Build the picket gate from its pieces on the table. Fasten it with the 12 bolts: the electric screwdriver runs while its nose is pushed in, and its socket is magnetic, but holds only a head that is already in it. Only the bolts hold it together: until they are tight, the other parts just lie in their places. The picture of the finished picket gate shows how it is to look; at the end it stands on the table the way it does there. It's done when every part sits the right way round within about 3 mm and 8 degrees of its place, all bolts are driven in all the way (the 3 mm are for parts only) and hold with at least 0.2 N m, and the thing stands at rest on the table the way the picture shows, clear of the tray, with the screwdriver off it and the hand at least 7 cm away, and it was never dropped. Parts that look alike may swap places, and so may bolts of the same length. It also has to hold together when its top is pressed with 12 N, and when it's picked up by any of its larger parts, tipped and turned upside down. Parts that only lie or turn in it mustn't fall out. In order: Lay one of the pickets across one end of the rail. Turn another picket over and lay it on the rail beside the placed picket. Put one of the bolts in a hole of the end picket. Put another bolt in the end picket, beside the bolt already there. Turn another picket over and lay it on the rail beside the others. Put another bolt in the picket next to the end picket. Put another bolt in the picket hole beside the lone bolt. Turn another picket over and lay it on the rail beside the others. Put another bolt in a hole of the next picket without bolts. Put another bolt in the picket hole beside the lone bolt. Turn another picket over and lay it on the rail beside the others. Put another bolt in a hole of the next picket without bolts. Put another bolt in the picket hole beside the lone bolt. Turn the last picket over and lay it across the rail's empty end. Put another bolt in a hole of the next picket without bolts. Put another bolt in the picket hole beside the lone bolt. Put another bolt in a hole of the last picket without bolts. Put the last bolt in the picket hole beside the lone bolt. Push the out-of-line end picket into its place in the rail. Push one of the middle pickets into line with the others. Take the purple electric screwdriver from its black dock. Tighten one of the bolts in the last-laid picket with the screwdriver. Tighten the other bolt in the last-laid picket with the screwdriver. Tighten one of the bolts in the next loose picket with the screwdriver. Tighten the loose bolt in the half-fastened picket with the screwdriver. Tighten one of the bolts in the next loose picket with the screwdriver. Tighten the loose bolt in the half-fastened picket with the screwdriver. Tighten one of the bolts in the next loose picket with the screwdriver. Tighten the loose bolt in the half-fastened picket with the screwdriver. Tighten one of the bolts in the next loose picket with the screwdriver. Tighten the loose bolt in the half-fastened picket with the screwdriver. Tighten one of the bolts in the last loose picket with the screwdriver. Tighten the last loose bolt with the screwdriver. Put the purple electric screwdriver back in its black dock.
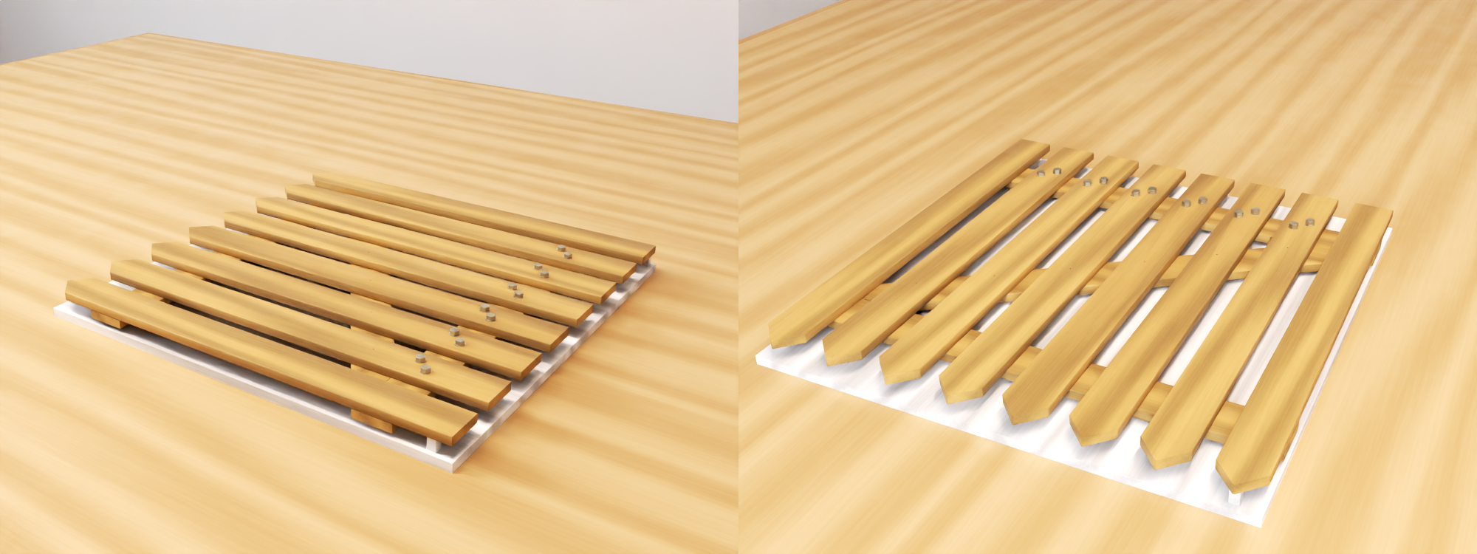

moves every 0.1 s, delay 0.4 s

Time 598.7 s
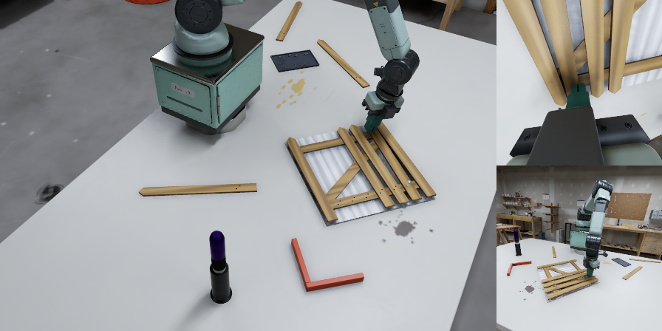C546 R585733511485598508405488471002e552609528

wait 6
R501501501
R502501501
R502501501
hold
hold
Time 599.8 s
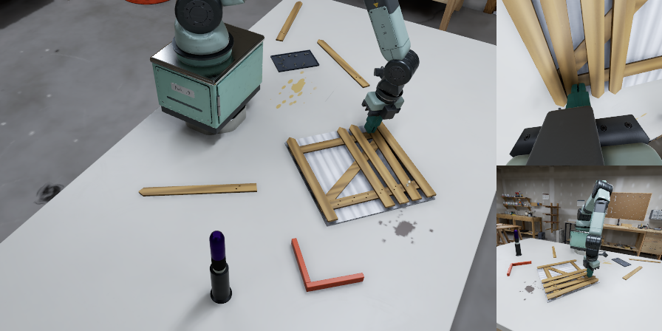C546 R586733511485598508405488471002e553609528

hold
hold
hold
hold
hold
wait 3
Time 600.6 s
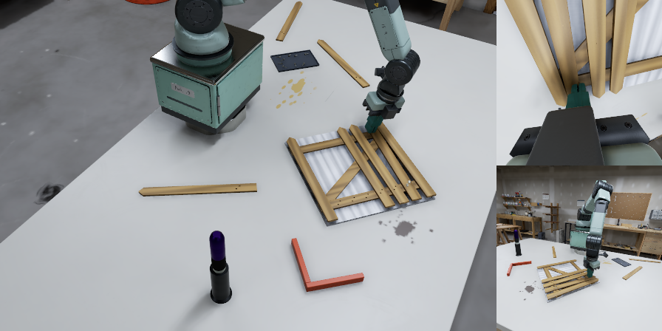C546 R586733512484598508405487471002e553609528

R501500500
R501499499
R504495495500500498500
R508492490499501497500
R512491484498501495500
R515493479496501494500
R516497477496501493500
R515503479497501493500
R512505483497501495500
